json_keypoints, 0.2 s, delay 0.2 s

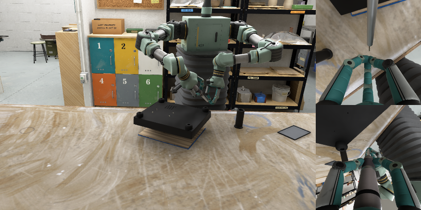R 483 -160 200, -45 58 -68, -78 10 61, 24, tips 0 -20 146, 17 10 146, -17 10 146. L 397 -44 97, 16 -20 -97, -37 -92 13, 0, tips 0 3 145, 4 -1 145, -5 -5 147. Base. Camera 1737 -536 641, -92 12 -38, 13 99 1
{"right": {"points": [537.0, -229.8, 281.5, 500.0, -162.0, 187.1, 465.8, -157.6, 213.7], "thumb": [0.0, -20.0, 145.9], "index": [16.8, 9.8, 145.7], "middle": [-17.4, 9.6, 146.2]}, "left": {"points": [377.9, -19.9, 213.5, 393.8, -52.8, 98.7, 401.1, -34.4, 96.2], "thumb": [0.0, 3.3, 145.3], "index": [4.5, -1.5, 145.3], "middle": [-4.7, -4.8, 147.3]}, "base": [0.0, 0.0, 0.000]}

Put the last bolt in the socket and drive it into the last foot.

{"right": {"points": [537.0, -229.7, 282.3, 498.7, -161.9, 188.9, 467.1, -157.7, 213.5], "thumb": [1.0, 12.0, 125.9], "index": [-18.3, -14.2, 111.7], "middle": [16.5, -8.5, 120.2]}, "left": {"points": [373.5, -14.1, 213.8, 380.2, -70.3, 102.3, 406.0, -5.4, 93.4], "thumb": [0.0, -25.8, 122.2], "index": [-30.7, 17.8, 108.5], "middle": [33.6, 19.5, 106.3]}, "base": [0.0, -0.2, 0.000]}
